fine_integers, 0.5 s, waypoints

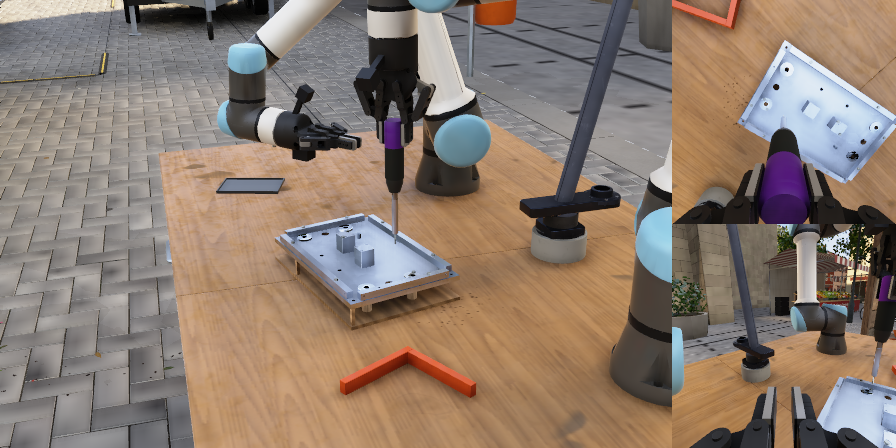R 350 -211 955, -71 70 -6, 71 71 0, 12. L 341 65 1051, -2 -3 -100, 71 -71 1, 31. Camera 708 1236 1393, -21 -90 -38, -97 24 -4
35045,-21122,95537,-6337,-15389,-5995,1199,34052,6472,105150,28867,11943,-417,3115

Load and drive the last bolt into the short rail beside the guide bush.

35042,-21106,95538,-6309,-15363,-5999,1200,38726,13737,103528,28918,11976,-331,0
